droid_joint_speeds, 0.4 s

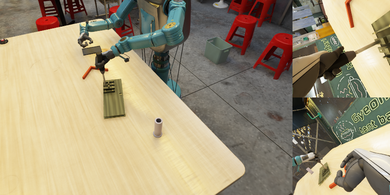R joints 41 14 -11 67 95 -70 5, 570 -80 130, -33 92 -20, 94 33 -4, 4, tips 18 33 106, 18 60 108, 6 44 74. L joints 102 55 -115 109 2 -49 26, 644 301 180, 72 56 -41, -60 80 3, 0, tips 66 -96 78, 21 -31 71, 5 -29 59. Torso joints 252. Base. Camera 839 1181 833, -36 -61 -71, -87 50 1

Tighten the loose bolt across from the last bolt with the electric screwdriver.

[0.00, 0.00, 0.00, 0.00, 0.00, 0.00, 0.00, 0.96, 0.000, 0.000, 0.000, 0.000, 0.000, 0.000, 0.000, 0.000, 0.000, 0.02, 0.01, 0.00, 0.02, 0.03, 0.00, -0.02, 1.00, 0.000, 0.000, 0.000, 0.000, 0.000, 0.000, 0.000, 0.000, 0.000, 0.000, 0.000, 0.000, 0.000]
